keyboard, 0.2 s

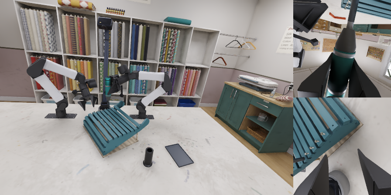R -361 453 831, 47 78 -42, -88 42 -20, 62. L -235 337 850, -66 28 -70, 72 -3 -70, 37. Camera 556, 4 37 93, 99 -11 0

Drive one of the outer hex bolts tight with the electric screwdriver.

R> x1 L> x10
